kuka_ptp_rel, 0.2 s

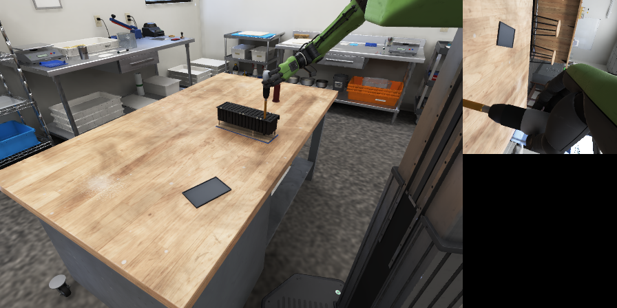R joints -40 65 58 61 -22, 307 -566 283, 85 -18 -49, 20 98 -1, 27, tips 14 25 124, 23 68 125, 6 66 126, -11 43 56. Torso joints 941. Base. Camera 277 502 606, 14 -83 -54, -99 -16 0

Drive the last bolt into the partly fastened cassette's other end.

GRIP(12.7)
SET_thumb({thumb_x 1.0, thumb_y 0.1, thumb_z -0.1})
